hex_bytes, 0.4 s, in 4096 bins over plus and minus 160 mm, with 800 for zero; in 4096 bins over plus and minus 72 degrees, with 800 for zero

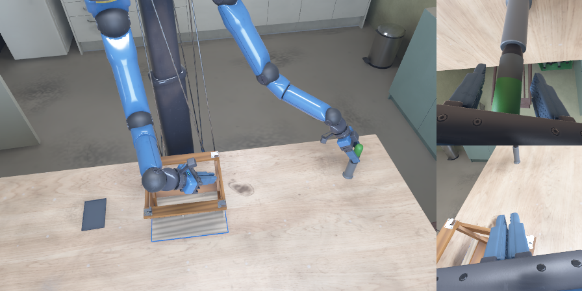R -51 949 708, 75 52 40, 48 -1 -88, 7. L 572 1136 965, 60 76 -25, 39 0 92, 66. Base. Camera 2051, -2 74 67, 100 3 0

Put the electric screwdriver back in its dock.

800800800800800800E947AD7FB5088008008004C5800800800
